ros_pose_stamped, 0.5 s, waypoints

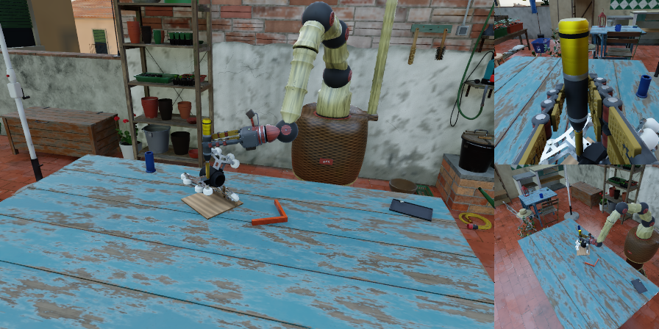R 625 -418 264, 18 -96 -20, -98 -19 2, 30. Base. Camera 1643 -17 664, -89 -23 -41, -25 97 2
pose: {position: {x: 0.6248, y: -0.4180, z: 0.2641}, orientation: {x: 0.601, y: -0.488, z: 0.485, w: 0.408}}
gripper: {position: 0.0301}
base: {forward: 0.0000, left: 0.0000, turn_left: 0.000}

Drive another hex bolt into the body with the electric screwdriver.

pose: {position: {x: 0.6249, y: -0.4178, z: 0.2601}, orientation: {x: 0.599, y: -0.490, z: 0.488, w: 0.403}}
gripper: {position: 0.0001}
base: {forward: 0.0000, left: 0.0001, turn_left: 0.000}
